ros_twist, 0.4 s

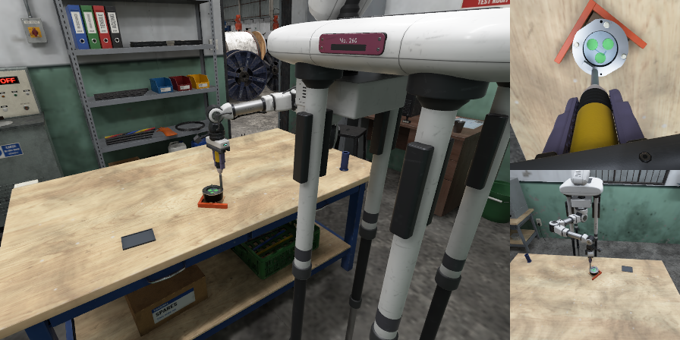R 677 128 177, 0 -1 -100, 99 11 0, 33. Base. Camera -361 636 678, 75 -50 -42, -56 -83 -2

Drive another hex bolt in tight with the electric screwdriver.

twist: {linear: {x: 0.000, y: 0.000, z: -0.001}, angular: {x: 0.00, y: 0.00, z: 0.00}}
gripper: {position: 0.000}
cmd_vel: {linear: {x: 0.000, y: 0.000}, angular: {z: 0.000}}
